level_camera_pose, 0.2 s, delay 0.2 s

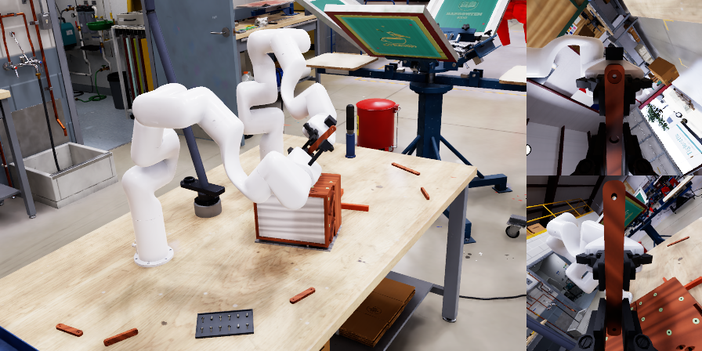R 86 586 1506, 20 0 98, 69 71 -14, 16. L 123 558 1545, -20 0 -98, 69 71 -14, 16. Camera 907, -3 39 92, 100 7 0
R522646626520500598569571486016 L531639636480500402569571486016

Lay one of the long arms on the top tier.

R522646626520500598569571486029 L531639636480500402569571486000
